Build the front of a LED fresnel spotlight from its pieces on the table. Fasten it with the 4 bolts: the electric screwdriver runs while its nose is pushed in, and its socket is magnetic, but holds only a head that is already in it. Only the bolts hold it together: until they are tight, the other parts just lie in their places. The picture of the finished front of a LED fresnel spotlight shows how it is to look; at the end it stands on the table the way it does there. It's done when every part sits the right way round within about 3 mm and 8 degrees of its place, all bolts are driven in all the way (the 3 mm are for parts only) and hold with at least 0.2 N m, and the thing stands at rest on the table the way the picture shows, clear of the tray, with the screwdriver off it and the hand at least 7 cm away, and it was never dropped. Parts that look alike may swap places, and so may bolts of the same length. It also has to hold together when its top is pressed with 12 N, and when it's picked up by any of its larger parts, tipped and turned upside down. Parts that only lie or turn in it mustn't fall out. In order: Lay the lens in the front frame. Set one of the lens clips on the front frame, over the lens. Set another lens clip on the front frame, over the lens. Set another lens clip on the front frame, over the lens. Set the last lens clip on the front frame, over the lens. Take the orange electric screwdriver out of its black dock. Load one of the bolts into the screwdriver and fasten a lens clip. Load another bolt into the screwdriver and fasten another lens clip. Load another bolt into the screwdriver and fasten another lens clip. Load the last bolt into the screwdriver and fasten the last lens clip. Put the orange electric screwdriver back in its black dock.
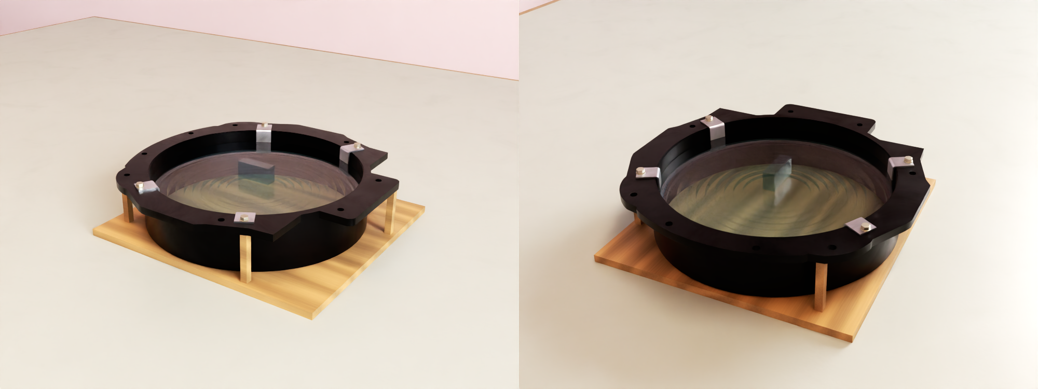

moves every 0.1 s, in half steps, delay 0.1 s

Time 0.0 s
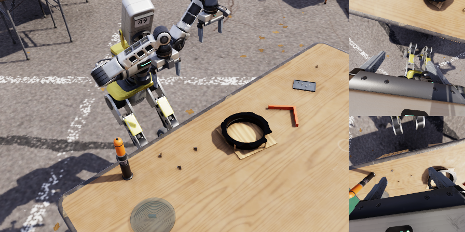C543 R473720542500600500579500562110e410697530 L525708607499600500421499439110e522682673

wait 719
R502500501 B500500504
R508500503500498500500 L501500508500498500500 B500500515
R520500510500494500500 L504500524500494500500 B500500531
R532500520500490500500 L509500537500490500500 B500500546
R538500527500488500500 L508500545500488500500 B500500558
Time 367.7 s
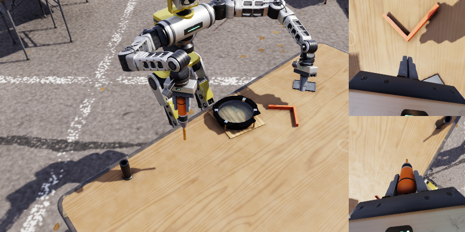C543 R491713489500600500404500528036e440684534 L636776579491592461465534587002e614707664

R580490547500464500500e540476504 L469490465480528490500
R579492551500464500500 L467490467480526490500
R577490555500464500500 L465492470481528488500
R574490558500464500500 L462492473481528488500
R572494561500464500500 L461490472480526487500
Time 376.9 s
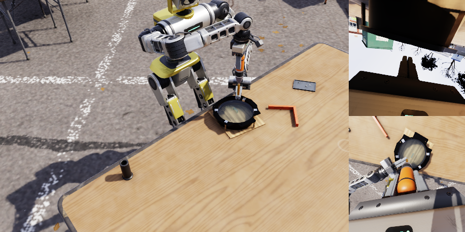C543 R555724567500600500456500410036e487679544 L555771566479511403598501479002e582765690

hold
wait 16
R499504502
R499510502
R500510500
R500506500500490500500
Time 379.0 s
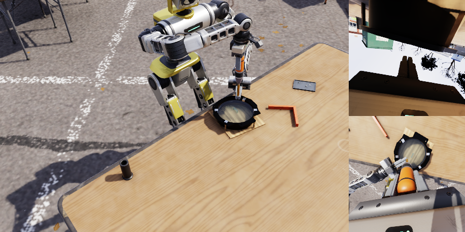C543 R555725567500600500456500410036e487680543 L555771566479511403598501479002e582765690

R500502500499450502500
R498502499499412502500
R498502499500396500500
R498502499500394500500
R500500500500394500500
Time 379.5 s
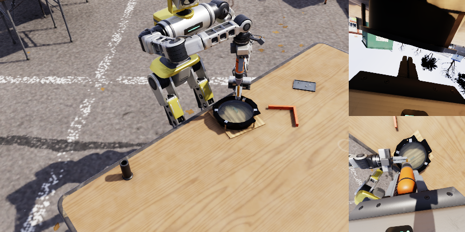C543 R555726566501600500509500400036e487683542 L555771566479512403598501479002e582765690

R500500500500394500500
R500500500500394500500
R500500500500412500500
R499500502500488500500e499494502
R499500502500554500500
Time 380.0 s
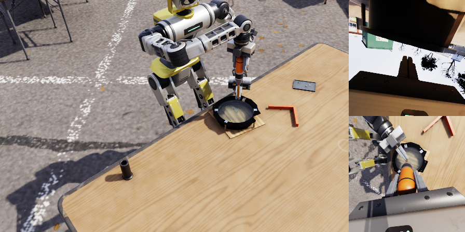C543 R555726566501600500586500449036e488687542 L555771566479511403598501479001e582765690

R499498502500550500500
L500496500
hold
hold
R500500500
hold
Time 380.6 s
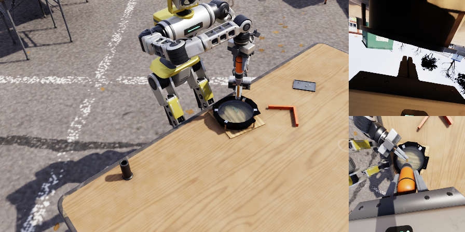C543 R555726566501600500570500428036e488685542 L555771566479511403598501479002e582765690

hold
hold
hold
hold
hold
R500500500500502500500
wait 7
L500500500500500500514
L500500500500500500513
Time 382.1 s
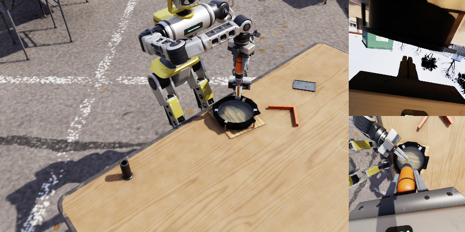C543 R555726566500600500569500428036e488685542 L555771566479511403598501479002e582765690

hold
hold
L499502502
R500490500
R500482500
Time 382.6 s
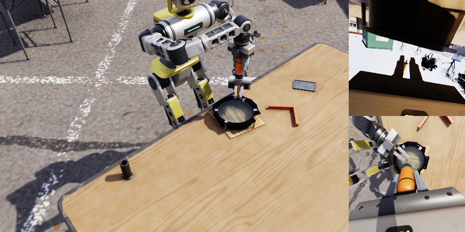C543 R555726566500600500569500428036e488685542 L555771566479511403598501479015e582765690

R500476500
R499472502
R499476502
R500480500 L500500500
R500488500
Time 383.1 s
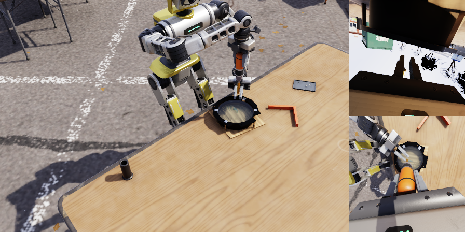C543 R554721566501600500569500428036e488683543 L555771566479511403598501479015e582765690

hold
hold
hold
hold
hold
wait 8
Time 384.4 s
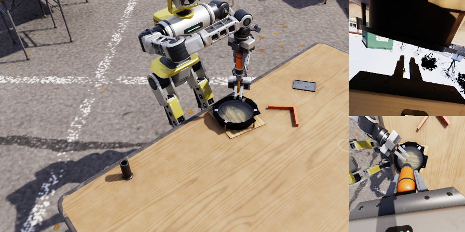C543 R555720566501600500569500428036e488682543 L555771566479511403598501479015e582765690

hold
hold
hold
hold
hold
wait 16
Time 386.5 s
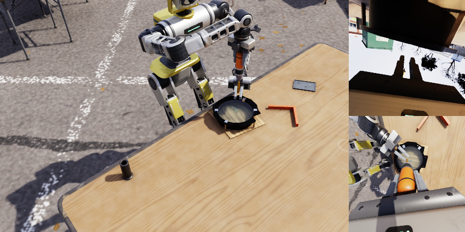C543 R555720566501600500569500428036e488682543 L555771566479511403598501479015e582765690

hold
hold
hold
hold
hold
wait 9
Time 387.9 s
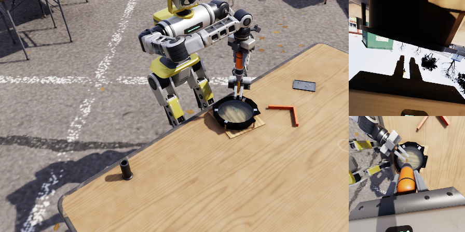C543 R555720566501600500569500428036e488682543 L555771566479511403598501479015e582765690

hold
hold
hold
hold
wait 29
L502500507
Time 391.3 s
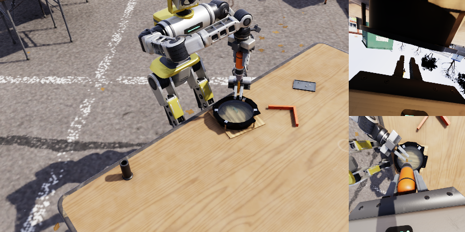C543 R555720566501600500569500428036e488682543 L555771566479511403598501479015e582765690

L506498515500502497495
L518496522505502491500e517480521
L530494526508502483500
L542494525511504476500e541456519
L550494521514506473500
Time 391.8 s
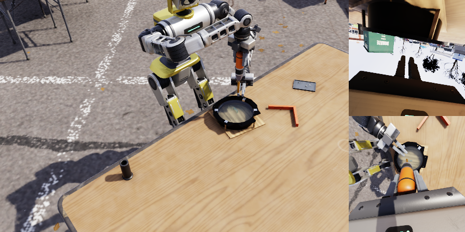C543 R555720566501600500569500428036e488682543 L560770571479517404597493478009e586760694

R503494502 L554494519516506469500e555438507
R508494509e505486509 L554496519516508469500
R517500521e514478518 L555496520516510469500
R525508530 L560498521516510469500
R532520537 L561500522518512471500
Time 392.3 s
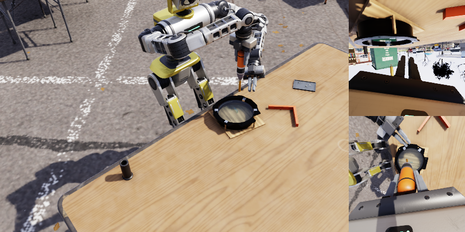C543 R557720569500600500569500428036e489680545 L574769576480537409590470468009e601742696

R536532541 L561500522518512471500
R533538536 L561500522518514471500
R523536528 L560500521518514471500
R513528515 L558500520518516471500
R507518508 L557502521518518474500
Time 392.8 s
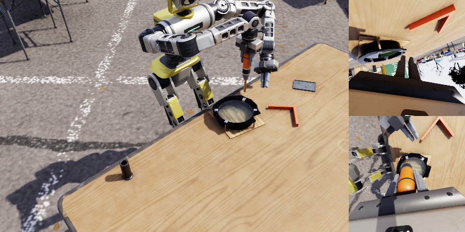C543 R565730578500600500569500428036e498683550 L591769582482556419574453451009e608723697

R502506504 L556504523518518474500
R499500502 L556506523518520474500
L558506523517520475500
L558506523517520475500
L558508523518522476500
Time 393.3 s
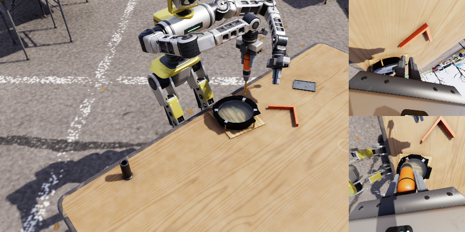C543 R566732579501600500569500428036e499684551 L607770589485573433551448432009e609719697

L558508523520522478500
L558508523520522478500
L558510523519524479500
L556510523519524482500
L556510523519524482500
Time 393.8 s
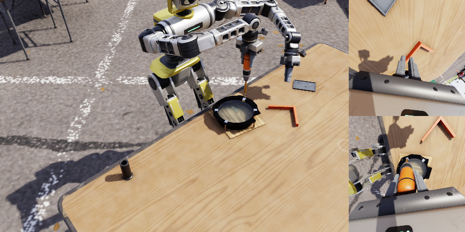C543 R566732579500600500569500428036e499684551 L623773595488586450524454415009e610719692

L557510521519524482500
L556512523521524483500
L556512523519526485500
L556514523518526486500
L556514523520526488500
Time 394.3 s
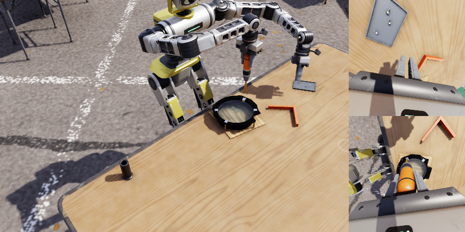C543 R566732579501600500569500428036e499684551 L637775600491594467499467406009e612719684

L556514523521526486500
L557514521520528488500
L557518524520528490500
L557518524522526492500
L551520522522526492500
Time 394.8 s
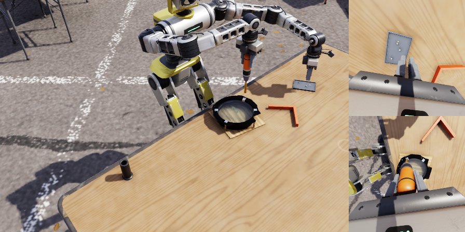C543 R566732579500600500569500428036e499684551 L654780607496599488469488406009e613719673

L541524516515522494500
L529530512511514496500
L515526507507506498500
L504520501
hold
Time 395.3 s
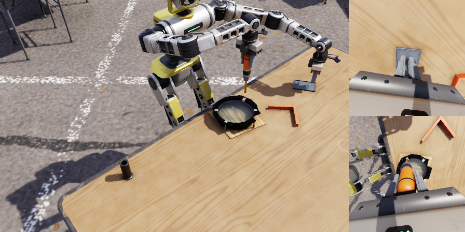C543 R566732579500600500569500428036e499684551 L662787610499600500455499410009e612721661

hold
L500500500
hold
hold
hold
hold
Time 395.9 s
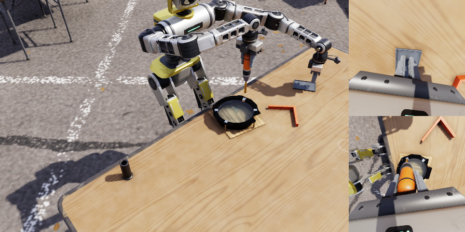C543 R566732579500600500569500428036e499684551 L662788610499600500456500410009e612721661

hold
hold
hold
hold
hold
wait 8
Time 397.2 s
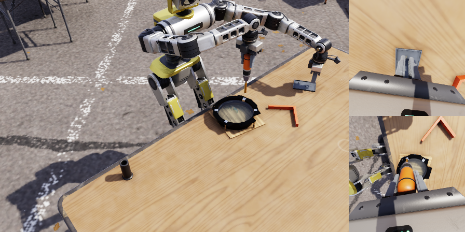C543 R566732579500600500569500428036e499684551 L662788610499600500456500410009e612721661

hold
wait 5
R500500500
R500508500
R500516500
R500520500
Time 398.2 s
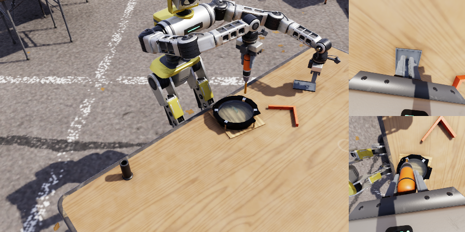C543 R566733579500600500569500428036e499685550 L662788610499600500456500410009e612721661

R500520500
R500514500
R500510500
R500506500
R500504500
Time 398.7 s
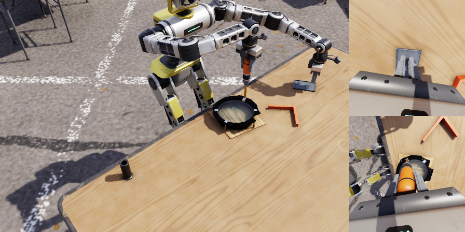C543 R566738579500600500569500428036e499687550 L662788610499600500456500410009e612721661

R500504500
R500504500
hold
R500500500
hold
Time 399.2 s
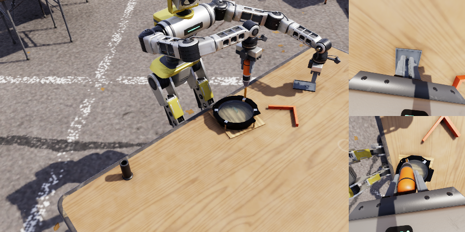C543 R566739579500600500569500428036e500688549 L662788610499600500456500410009e612721661

hold
hold
hold
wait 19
R500502500
R499504502
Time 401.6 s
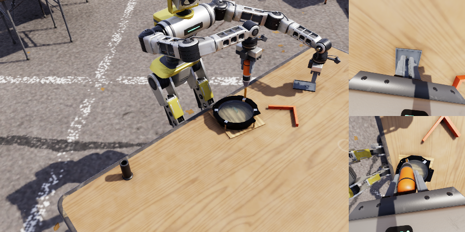C543 R566740579501600500569500428036e500688549 L662788610499600500456500410009e612721661

hold
L500500500500502500500
hold
hold
hold
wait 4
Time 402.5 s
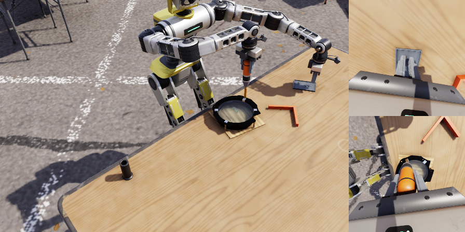C543 R566740579501600500569499428036e499688549 L662788610499600500455500411009e612721661

hold
hold
hold
hold
hold
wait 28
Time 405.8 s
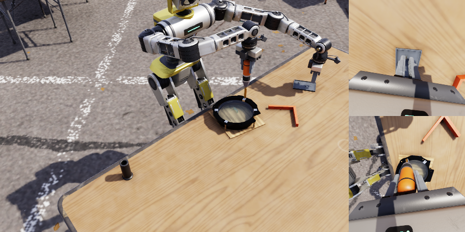C543 R566740579501600500569499428036e499688549 L662788610499600500455500411009e612721661

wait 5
R500500500
R500498500
R500494500
hold
hold
hold
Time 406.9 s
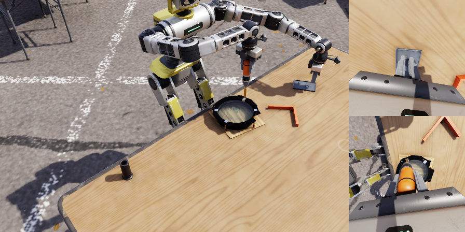C543 R566740579500600500569500428036e500688549 L662788610499600500455500411009e612721661

hold
hold
hold
hold
hold
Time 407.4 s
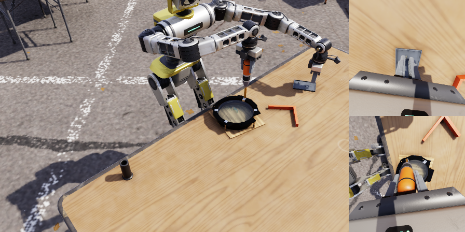C543 R566740579500600500569500428036e500688549 L662788610499600500455500411009e612721661

hold
hold
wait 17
R500500500
R500502500
R500502500
